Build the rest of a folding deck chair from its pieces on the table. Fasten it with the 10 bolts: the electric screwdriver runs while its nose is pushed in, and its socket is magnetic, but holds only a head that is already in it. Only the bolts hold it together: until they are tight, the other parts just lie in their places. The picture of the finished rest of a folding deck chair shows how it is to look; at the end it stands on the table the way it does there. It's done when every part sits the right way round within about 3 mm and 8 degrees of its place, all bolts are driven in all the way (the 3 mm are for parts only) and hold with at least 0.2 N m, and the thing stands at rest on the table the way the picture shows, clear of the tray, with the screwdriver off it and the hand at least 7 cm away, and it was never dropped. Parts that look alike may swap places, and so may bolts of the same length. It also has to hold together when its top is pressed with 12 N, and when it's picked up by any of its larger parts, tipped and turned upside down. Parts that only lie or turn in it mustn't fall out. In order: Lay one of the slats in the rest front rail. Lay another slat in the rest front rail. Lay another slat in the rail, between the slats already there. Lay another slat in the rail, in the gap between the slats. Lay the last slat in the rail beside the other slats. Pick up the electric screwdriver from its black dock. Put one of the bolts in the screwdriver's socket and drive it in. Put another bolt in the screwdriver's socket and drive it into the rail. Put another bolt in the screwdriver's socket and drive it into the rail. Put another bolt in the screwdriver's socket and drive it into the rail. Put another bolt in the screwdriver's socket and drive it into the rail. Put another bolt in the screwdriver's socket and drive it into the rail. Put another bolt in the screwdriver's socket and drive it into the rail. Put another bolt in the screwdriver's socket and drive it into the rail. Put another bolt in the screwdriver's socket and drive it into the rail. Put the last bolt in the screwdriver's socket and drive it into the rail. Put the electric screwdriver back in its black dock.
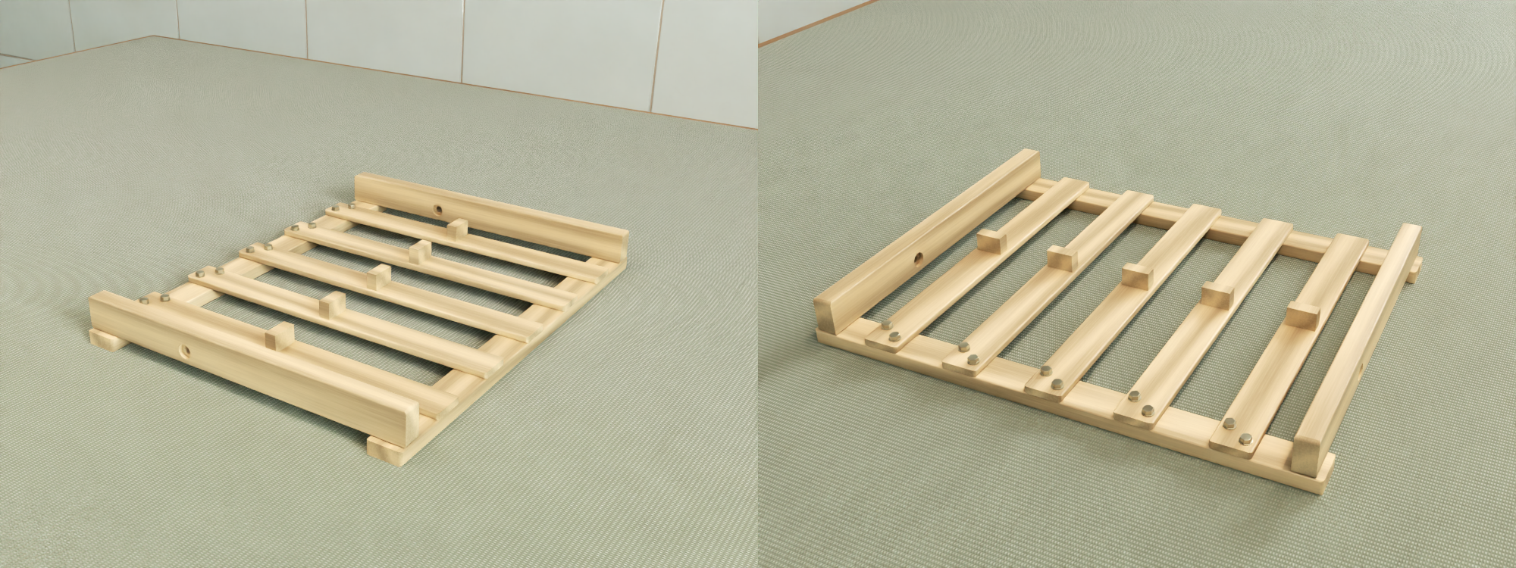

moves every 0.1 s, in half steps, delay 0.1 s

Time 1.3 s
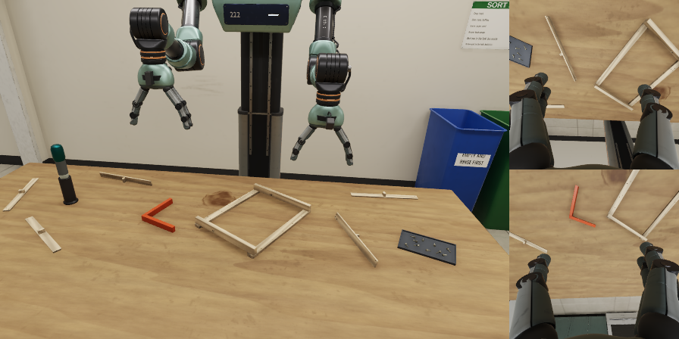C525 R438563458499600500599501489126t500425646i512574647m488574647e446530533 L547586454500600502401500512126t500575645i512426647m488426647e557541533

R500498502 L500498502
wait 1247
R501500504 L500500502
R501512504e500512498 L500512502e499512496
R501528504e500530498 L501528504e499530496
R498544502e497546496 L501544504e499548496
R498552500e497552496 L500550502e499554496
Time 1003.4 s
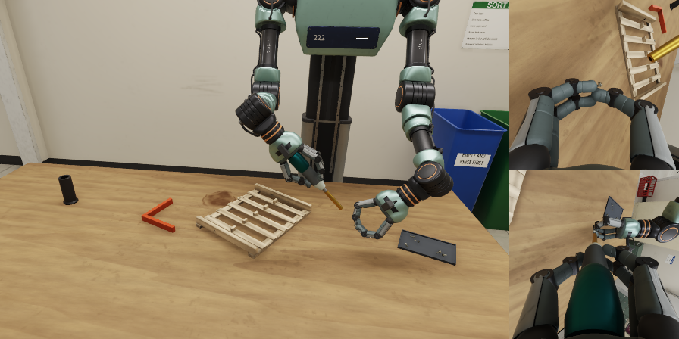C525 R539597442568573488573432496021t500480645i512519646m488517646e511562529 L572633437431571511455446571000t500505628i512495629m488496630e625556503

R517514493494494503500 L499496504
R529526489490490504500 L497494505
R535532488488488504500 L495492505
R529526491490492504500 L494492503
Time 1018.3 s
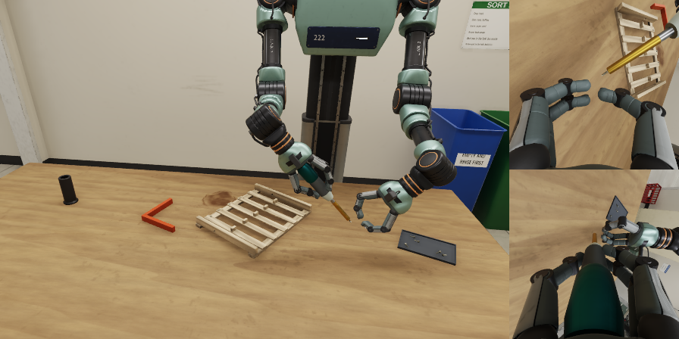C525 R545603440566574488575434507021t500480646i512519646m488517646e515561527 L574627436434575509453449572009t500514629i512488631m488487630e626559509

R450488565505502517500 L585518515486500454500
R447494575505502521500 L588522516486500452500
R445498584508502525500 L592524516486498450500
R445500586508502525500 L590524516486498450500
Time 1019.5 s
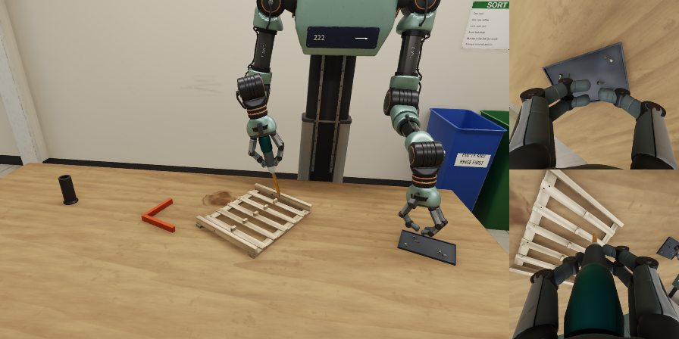C525 R511604487523597494597477496021t500480645i512519646m488517646e503567567 L622640442513598487437518575009t500514629i512487631m488487630e627566529

R451514583506504523500
R454516578506502523500
R464518565503502520500
R473522549503502516500
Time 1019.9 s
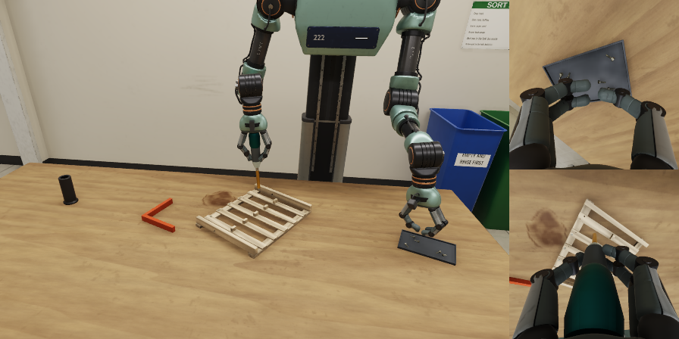C525 R501607503506600497600494493021t500480645i512519646m488517646e496562584 L622640442513598487437518575009t500514629i512487631m488487630e627566529

R486522529
R494520513503500504500
R499512504
R500506502
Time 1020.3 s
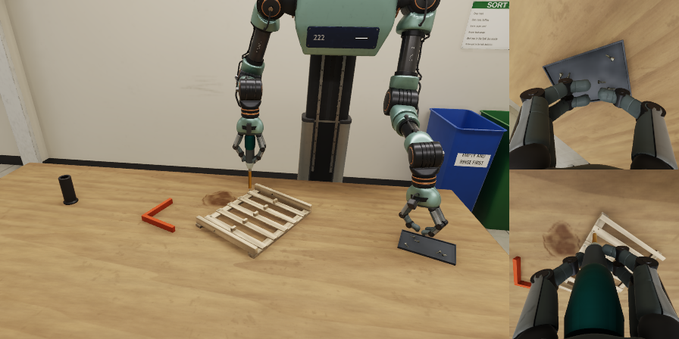C525 R497612510499600499600501492021t500480645i512519646m488517646e495560590 L622640442513598487437518575009t500514629i512487631m488487630e627566528

hold
hold
hold
hold
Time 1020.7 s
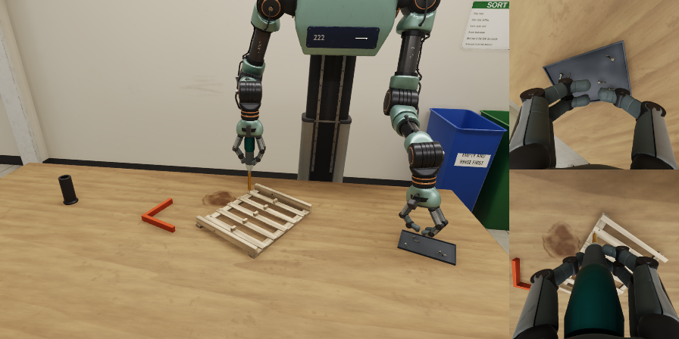C525 R496613510499600499600501492021t500480645i512519646m488517646e496560590 L622640442513598487437518575009t500514629i512487631m488487630e627566528

hold
hold
hold
hold
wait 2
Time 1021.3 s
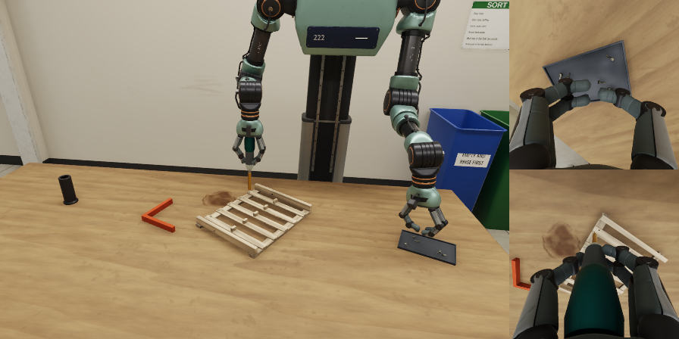C525 R496613510499600499600501492021t500480645i512519646m488517646e496560590 L622640442513598487437518575009t500514629i512487631m488487630e627566528

hold
hold
hold
hold
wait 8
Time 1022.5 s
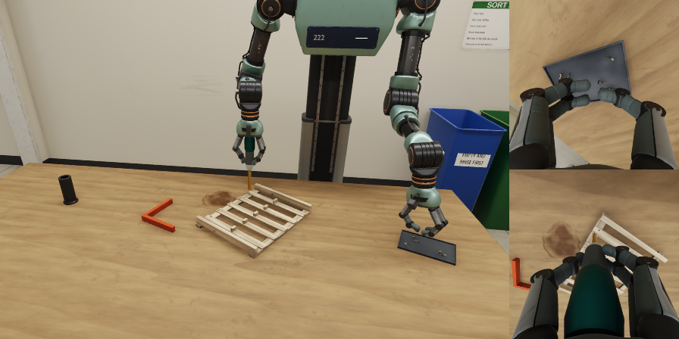C525 R496613510499600499600501492021t500480645i512519646m488517646e496560590 L622640442513598487437518575009t500514629i512487631m488487630e627566528

hold
hold
hold
hold
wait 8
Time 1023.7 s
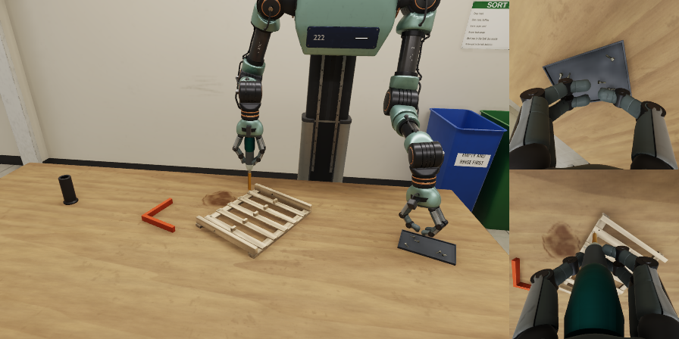C525 R496613510499600499600501492021t500480645i512519646m488517646e496560590 L622640442513598487437518575009t500514629i512487631m488487630e627566528

hold
hold
hold
hold
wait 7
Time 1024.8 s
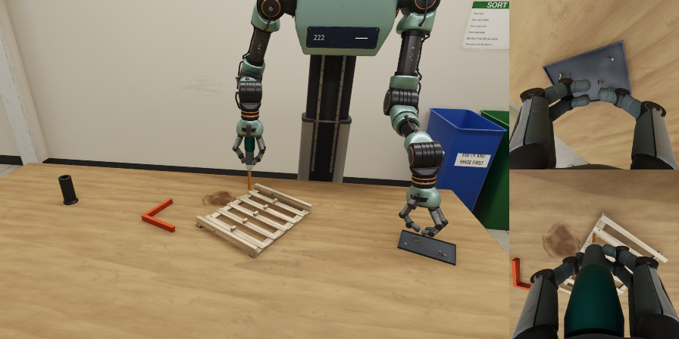C525 R496613510499600499600501492021t500480645i512519646m488517646e496560590 L622640442513598487437518575009t500514629i512487631m488487630e627566528

hold
hold
hold
hold
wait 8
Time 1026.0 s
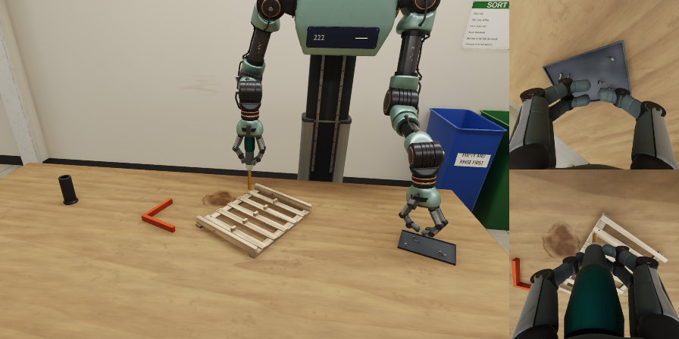C525 R496613510499600499600501492021t500480645i512519646m488517646e496560590 L622640442513598487437518575009t500514629i512487631m488487630e627566528

hold
hold
hold
hold
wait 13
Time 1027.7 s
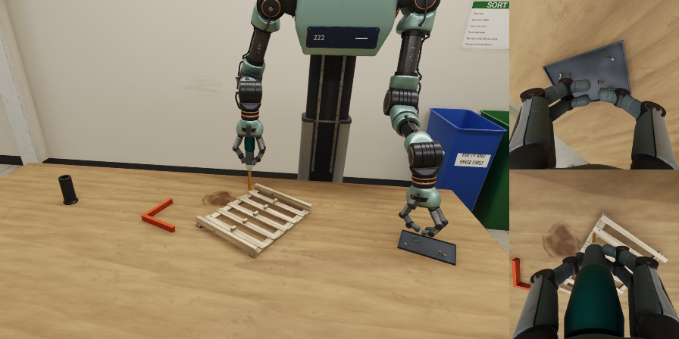C525 R496613510499600499600501492021t500480645i512519646m488517646e496560590 L622640442513598487437518575009t500514629i512487631m488487630e627566528

hold
hold
hold
hold
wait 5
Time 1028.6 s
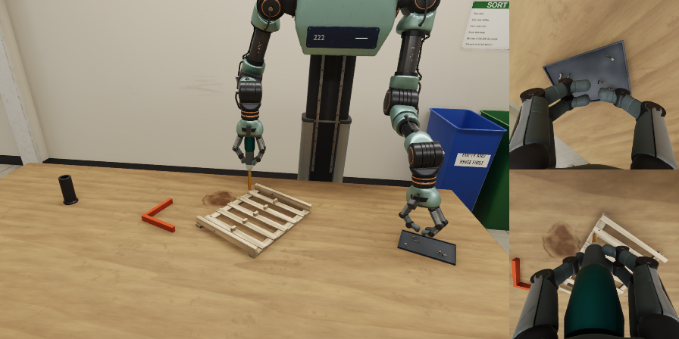C525 R496613510499600499600501492021t500480645i512519646m488517646e496560590 L622640442513598487437518575009t500514629i512487631m488487630e627566528

hold
hold
hold
hold
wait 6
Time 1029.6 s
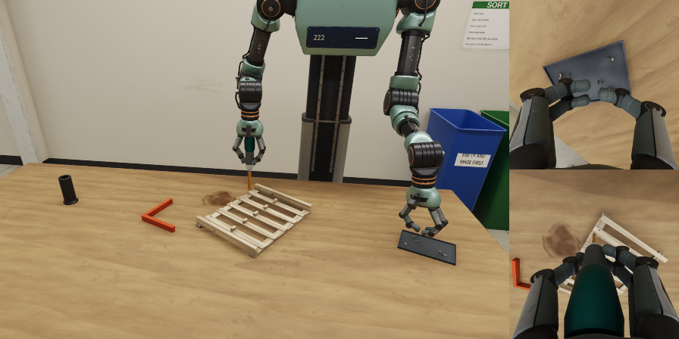C525 R496613510499600499600501492021t500480645i512519646m488517646e496560590 L622640442513598487437518575009t500514629i512487631m488487630e627566528

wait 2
L502500502
R501498504 L504508501
R501500506 L509518503498498500500
R501500506 L511528502
R501500506 L511534502
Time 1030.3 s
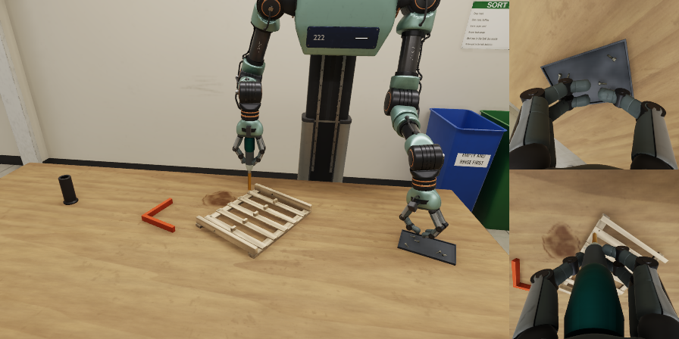C525 R496613511499600499600501492021t500480645i512519646m488517646e496560591 L623642442513598487437519575009t500514629i512487631m488487630e627566528

R501500504 L508526499
R500500502 L504516499
R500498502 L502508498
L503502495
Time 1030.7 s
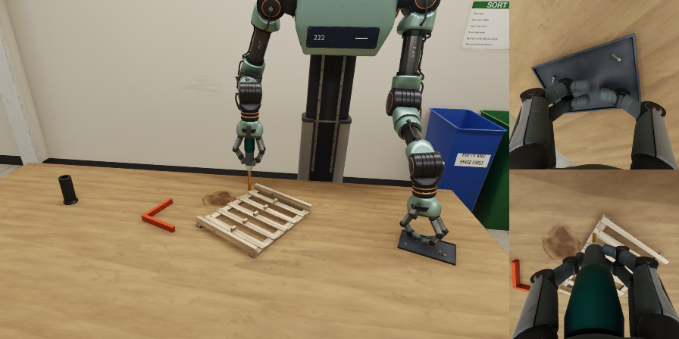C525 R496614511499600499600501492021t500480645i512519646m488517646e496560591 L624648442513598487436519575009t500514629i512487631m488487630e628566526

R500496502 L505500493
R500496500 L507500491
L506500489
R502498500 L506498489
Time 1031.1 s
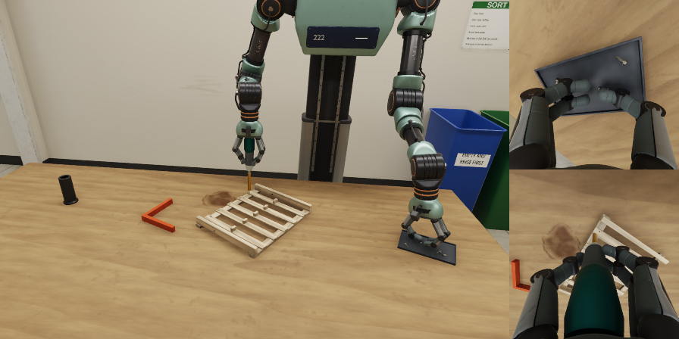C525 R496614511499600499600501492021t500480645i512519646m488517646e495559591 L625648440513598486436519575009t500513629i512487631m488487630e629566524

L506498489t500501501
R504498501 L506498489
R503496504 L505498491
R501496504498500500500 L503494495t500501501
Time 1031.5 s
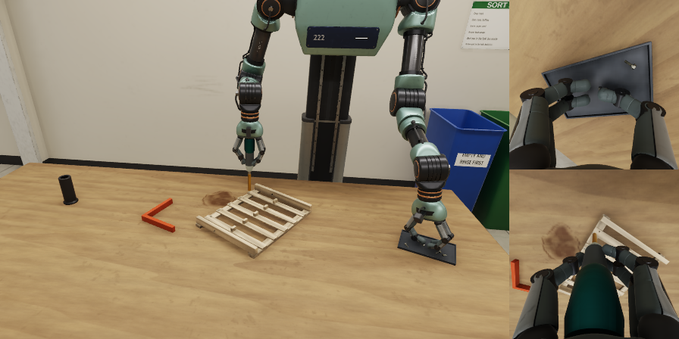C525 R496614511499600499600501492021t500480645i512519646m488517646e496560591 L626648438513598486436519575009t500513629i512487631m488487630e629565522

L500486502
L499478506t500500501
R500498500 L498476512t500499500
R500500500 L498478512
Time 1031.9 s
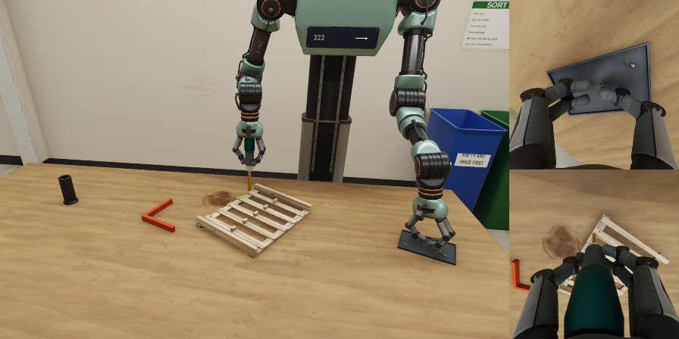C525 R496615511499600499600501492021t500480645i512519646m488517646e496559592 L626645438513598486436519575010t500514630i512487631m488487630e629565522

hold
hold
L500498502
hold
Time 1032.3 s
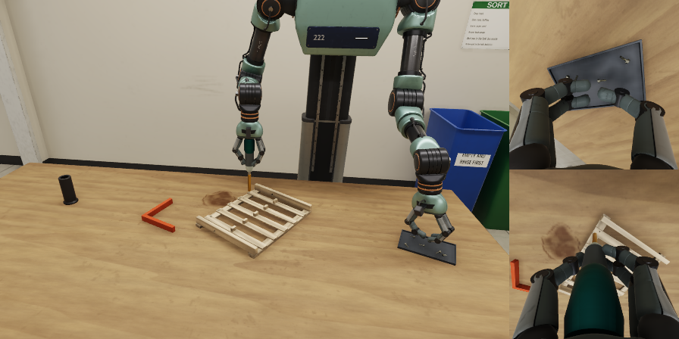C525 R496615511499600499600501492021t500480645i512519646m488517646e496560591 L626644439513598486436519575009t500513630i512487631m488487630e629566525

hold
hold
hold
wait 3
R502502502t500517493i500486494m500488495
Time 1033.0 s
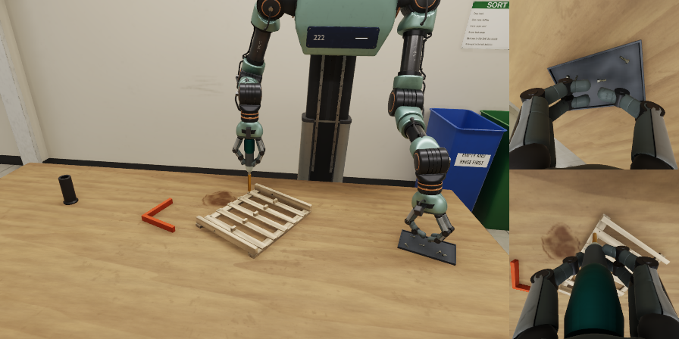C525 R496615511499600499600501492021t500480645i512519646m488517646e496560591 L625643439513598486436519575009t500513630i512487631m488487630e629566525

R502510502t500513496i500489496m500492497
R502518502t500510497i500491497m500494498
R500522502t500508498i500493498m500495499
R500518502t500506498i500494498m500496499
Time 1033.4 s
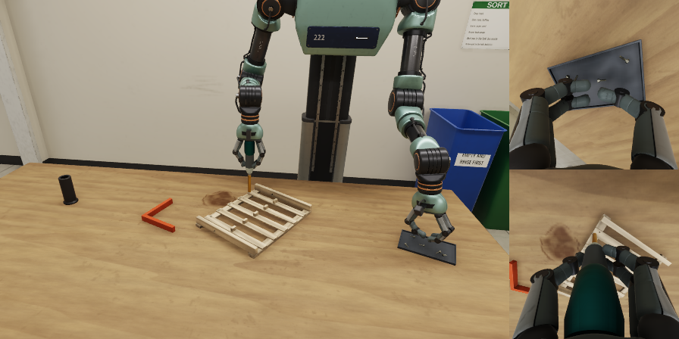C525 R496617511499600499600501493022t500480646i512519646m488517646e497560591 L626643439513598486436519575009t500513630i512487631m488487630e629566525

Rt500507498i500497500m500497499
R498516502t500506498
Rt500506498i500498500m500498499
Rt500505499
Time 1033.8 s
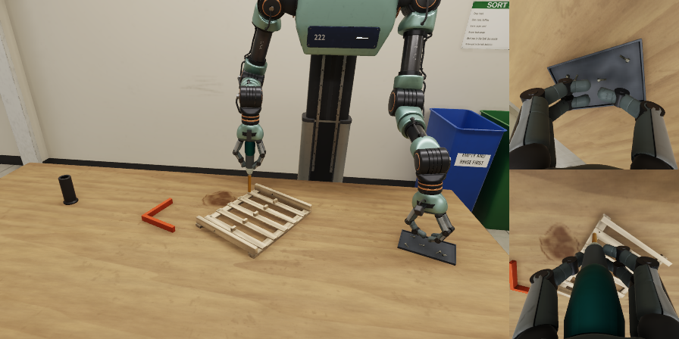C525 R497617511498600499600501493023t500479646i512520646m488517646e498560591 L626643439513598486436519575009t500513630i512487631m488487630e629566524

Rm500498500
Rt500508498i500495499m500496499
R499510504t500516494i500490497m500490497
Rt500523490i500483494m500484494
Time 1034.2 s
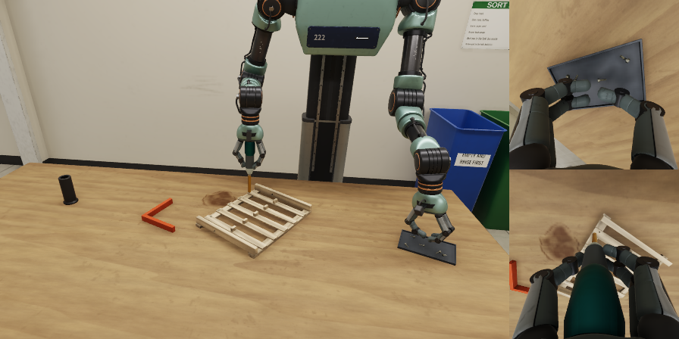C525 R497617511498600499600501493023t500479646i512520646m488517646e498560591 L626643439513598486436519575009t500513630i512487631m488487630e629566524

Rt500524489m500483494
R501508504i500483494
hold
hold
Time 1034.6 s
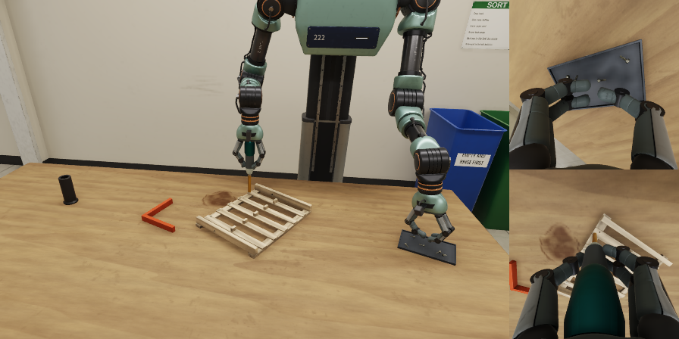C525 R496617511499600499600501493021t500480645i512520646m488516646e498560591 L626643439513598486436519575009t500513630i512487631m488487630e629566525

Ri500483494
hold
hold
hold
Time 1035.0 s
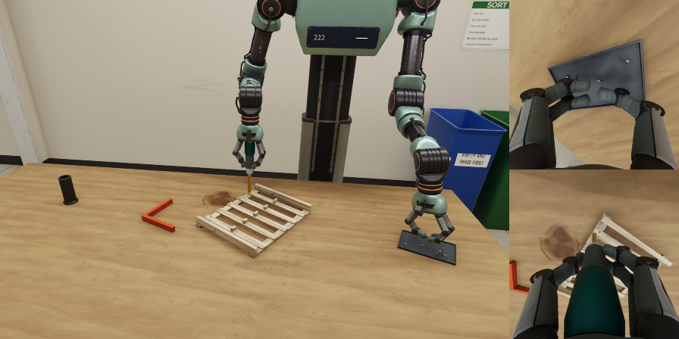C525 R496618511498600499600501493021t500480645i512520646m488516646e498560591 L626643439513598486436519575009t500513630i512487631m488487630e629566525

hold
hold
hold
R500508502
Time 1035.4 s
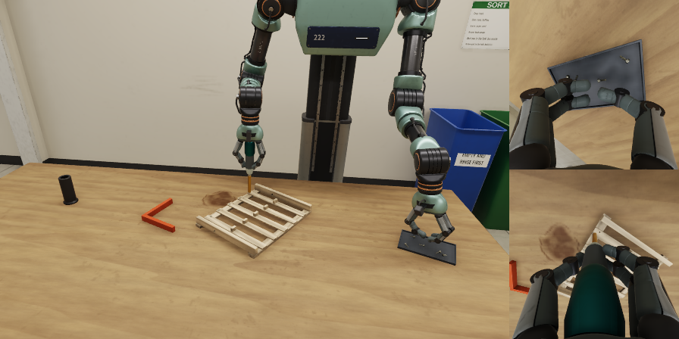C525 R496618511499600499600501493021t500480645i512520646m488516646e498560591 L626643439513598486436519575009t500513630i512487631m488487630e629566525

hold
hold
hold
hold
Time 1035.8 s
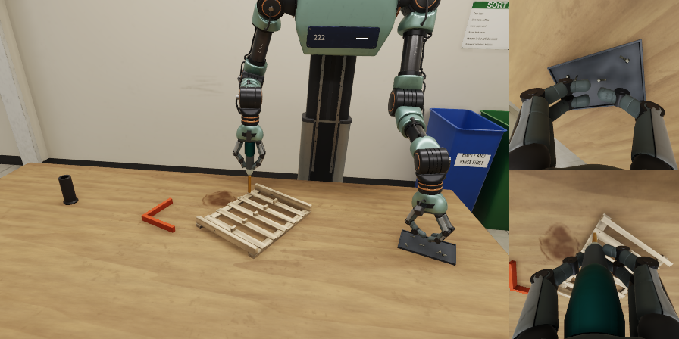C525 R496618511498600499600501493021t500480645i512520646m488516646e498560591 L626643439513598486436519575009t500513630i512487631m488487630e629566525

hold
hold
R501508504
hold
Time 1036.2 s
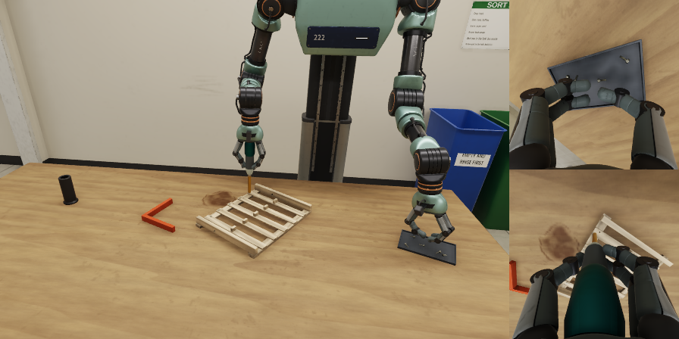C525 R496618511499600499600501493021t500480645i512520646m488516646e498560591 L626643439513598486436519575009t500513630i512487631m488487630e629566525

hold
hold
hold
hold
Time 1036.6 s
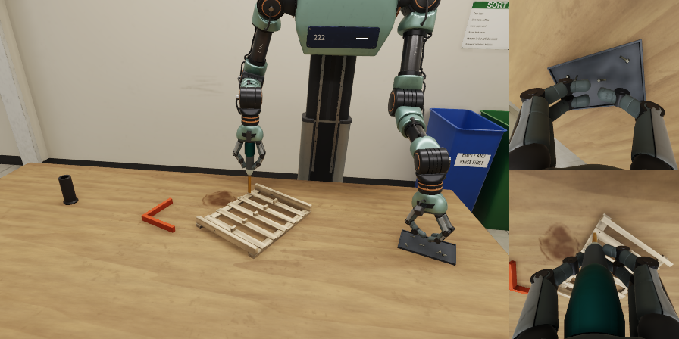C525 R496618511498600499600501493021t500480645i512520646m488516646e498560591 L626643439513598486436519575009t500513630i512487631m488487630e629566525

hold
R501508504
hold
hold
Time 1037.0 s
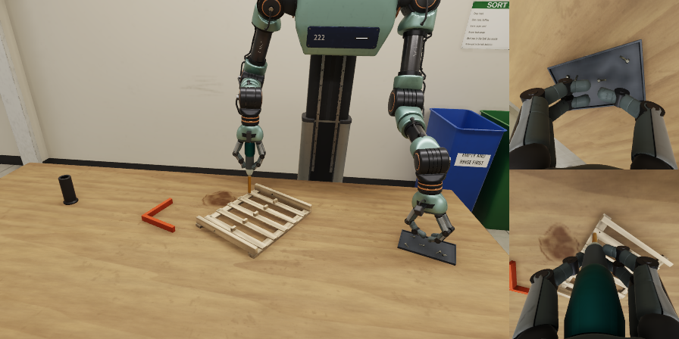C525 R496618511498600499600501493021t500480645i512520646m488516646e498560591 L626643439513598486436519575009t500513630i512487631m488487630e629566525

hold
Rt500523490
Rm500484493
R498508502500502500500
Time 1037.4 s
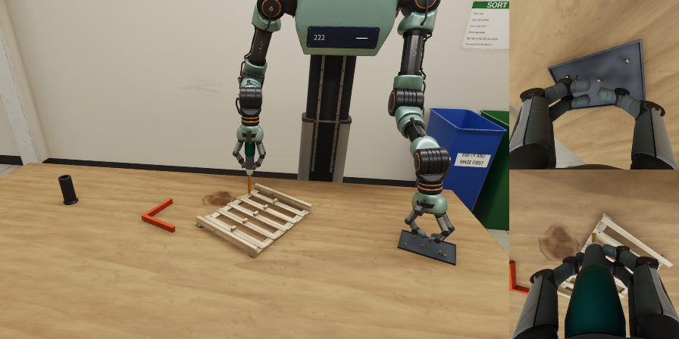C525 R497618511499600499600501493021t500480645i512520646m488516646e498560591 L626643439513598486436519575009t500513630i512487631m488487630e629566525

hold
hold
hold
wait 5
L500500500502508500500
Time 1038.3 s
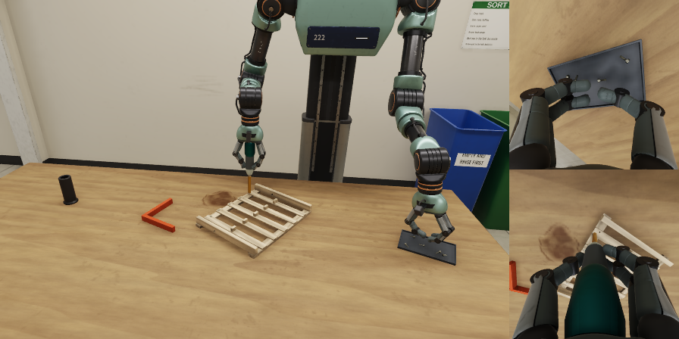C525 R496618511498600499600501492021t500480645i512520646m488516646e498560591 L626643439513598486436519575009t500513630i512487631m488487630e629566525

L498500500504518497500
L498498500506532497500
L498498500506542497500
L498500500508546497500
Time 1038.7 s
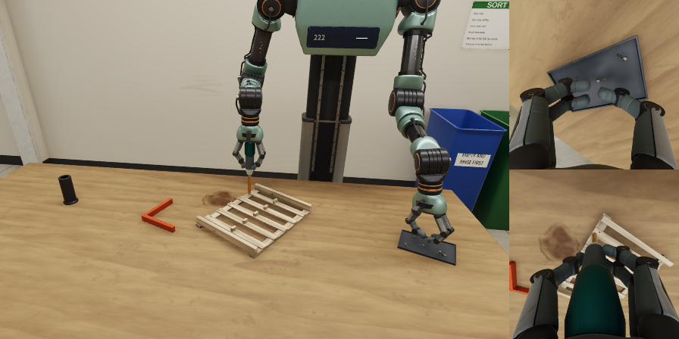C525 R496618511498600499600501492021t500480645i512520646m488516646e498560591 L625644439513598487446518582009t500513630i512487631m488487630e629565524

R501508504 L498500500508546497500
L498500500508548497500
L498500502506548497500
L498500502506546497500
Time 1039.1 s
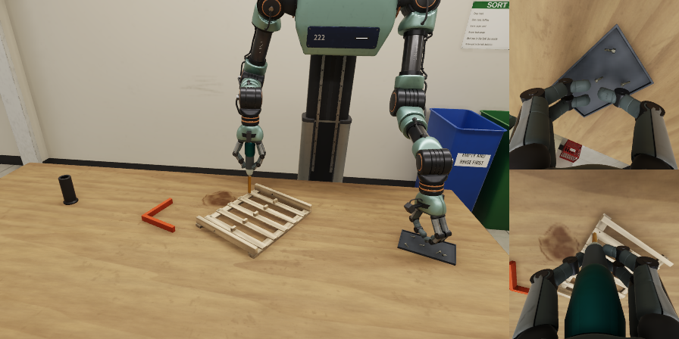C525 R496618511498600499600501492021t500480645i512520646m488516646e498560591 L625644439511599488476514596009t500513630i512487631m488487630e630565523

L498500502506546497500
L498500500506548497500
L498500500506548499500
L498500500506546499500
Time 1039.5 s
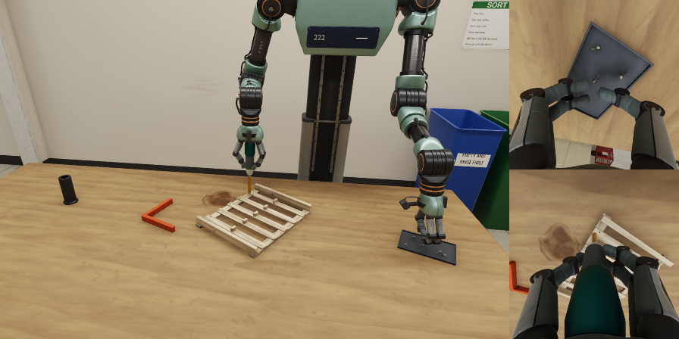C525 R496618511498600499600502492021t500480645i512520646m488516646e498560591 L624644439509599489510510599009t500513630i512487631m488487630e630565522

L498500502506546499500
L496500503506546497500
L496500503504548499500
L496500501504548499500
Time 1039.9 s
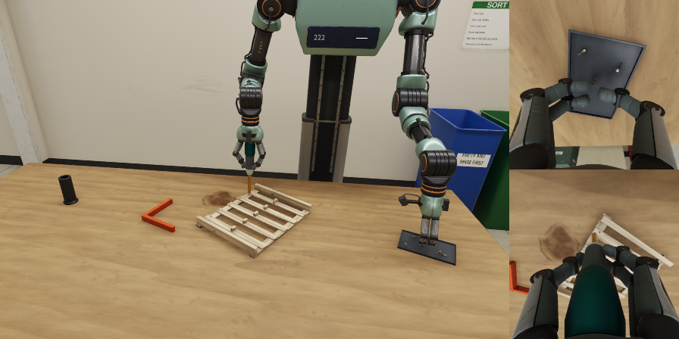C525 R496618511498600499600502492021t500480645i512520646m488516646e498560591 L624644440507599490542506591009t500513630i512487631m488487630e631565521

L500500502504546499500
L500498500504546499500
L498498500504546499500
L498500500504548499500
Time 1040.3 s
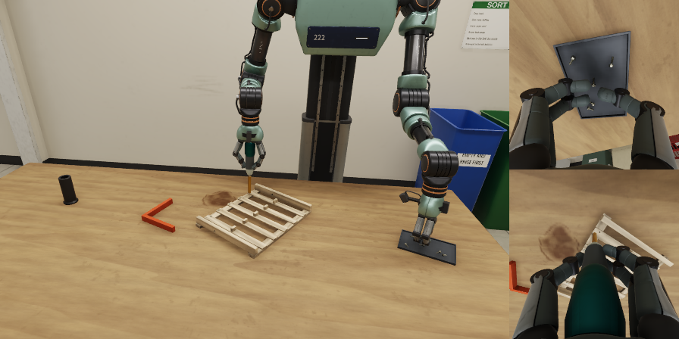C525 R496618511498600499600502492021t500480645i512520646m488516646e498560591 L623645440505600491567504575009t500513630i512487631m488487630e632565521

L498500502502548500500
L498500502502548500500
L496500503502546500500
L498500500502546500500
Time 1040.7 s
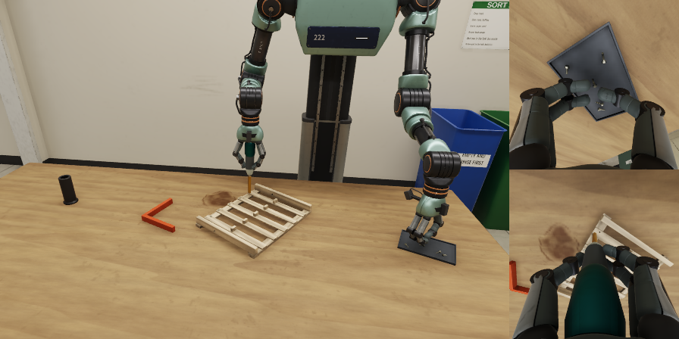C525 R496618511498600499600502492021t500480645i512520646m488516646e498560591 L623645440502600492590502544009t500513630i512487631m488487630e632564520

L498500502502546500500
L498500502502548502500
L496500501502548502500
L498500500502548502500
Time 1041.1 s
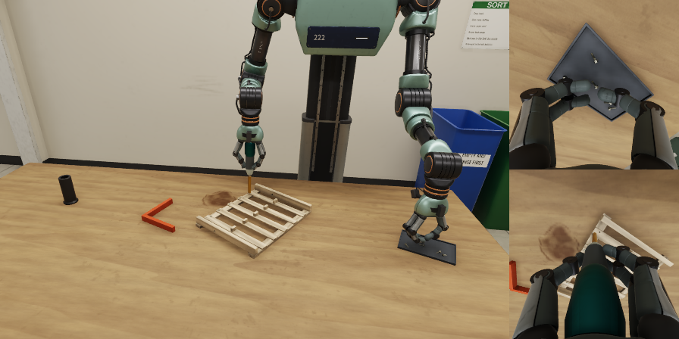C525 R496618511498600499600502492021t500480645i512520646m488516646e498560591 L622645441499600494599501512009t500513630i512487631m488487630e632564519

L498500500500548502500
L498500502500546502500
L498500502500548502500
L498500500500546500500
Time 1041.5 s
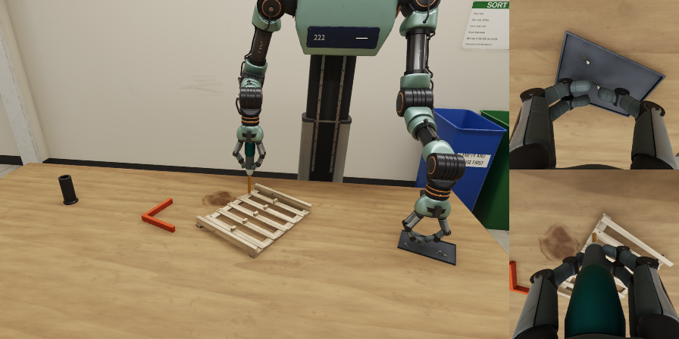C525 R496618511498600499600502492021t500480645i512520646m488516646e498560591 L622646441496600495598503478009t500513630i512487631m488487630e633564518

L498500500500548502500
L496500503500548502500
L498500502500546502500
L498500500498546502500
